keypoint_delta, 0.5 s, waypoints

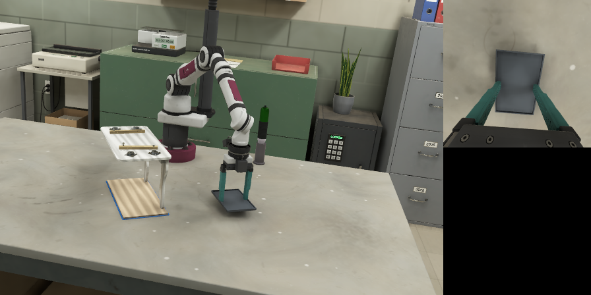R 94 628 1393, -1 100 0, 94 1 34, 71. Camera 669, 3 32 95, 100 -9 0

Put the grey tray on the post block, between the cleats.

R474444506490500499509500501
